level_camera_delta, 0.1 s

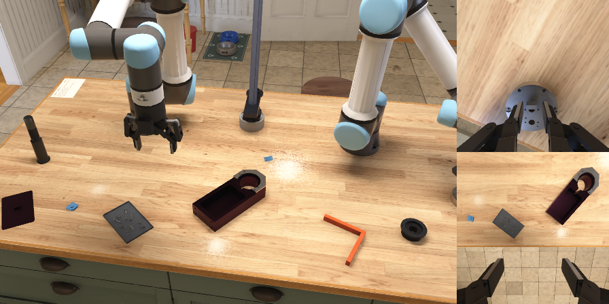R -196 699 871, 0 100 0, 99 0 -16, 85. L 752 959 976, 0 100 0, -35 0 94, 31. Camera 1025, -1 64 77, 100 1 0

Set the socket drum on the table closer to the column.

R500500500 L500511500500500500500
